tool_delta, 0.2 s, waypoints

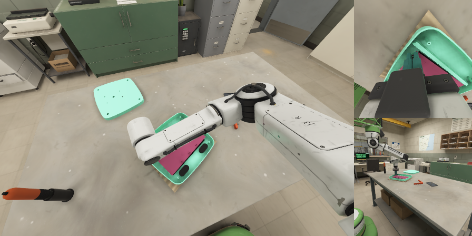R -112 559 172, -1 100 -1, -10 1 100, 6. Base. Head -20 56. Camera 1362, 0 83 56, 100 0 0

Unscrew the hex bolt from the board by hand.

R500500500499500456494 B500500500
